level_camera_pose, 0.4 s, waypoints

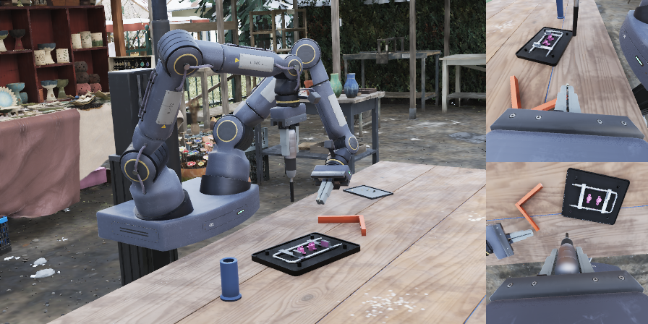R 110 337 1699, 0 100 -1, -58 0 -81, 35. L 203 515 1813, -43 56 -71, -82 9 56, 2. Base. Camera 583, -1 21 98, 100 6 0
R527584675500600499442500419035 L551629703457556429418509556002 B500500500

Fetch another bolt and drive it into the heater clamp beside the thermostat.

R527584675500600499442500419000 L536628687451533419415502552000
